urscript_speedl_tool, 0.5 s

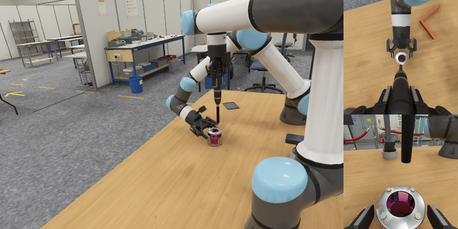R 156 536 1011, 67 41 -62, -68 0 -74, 85. L 174 267 983, 1 100 0, 70 -1 72, 31. Camera 586, -3 38 92, 100 8 0

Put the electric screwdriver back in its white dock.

speedl(in_tool([-0.001, -0.002, -0.026, 0.00, 0.00, 0.00]), a=5) # right
rq_move(0) # right
speedl(in_tool([-0.047, -0.208, -0.054, 0.01, 0.00, -0.08]), a=5) # left
rq_move(252) # left
